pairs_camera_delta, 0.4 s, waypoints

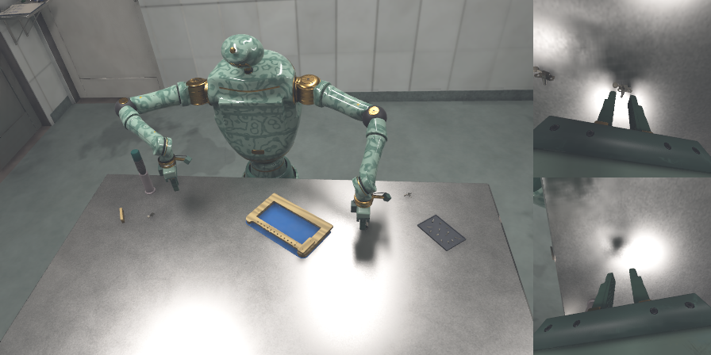R -382 34 1789, 11 74 66, 20 64 -75, 26. L 370 179 1639, 12 74 67, -17 68 -72, 22. Base. Camera 1282, -11 -74 -66

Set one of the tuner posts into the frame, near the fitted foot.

R: position x=+0 y=+1 z=+0 | L: position x=+1 y=+5 z=+5 rotation rx=-0.1 ry=-0.1 rz=-0.1
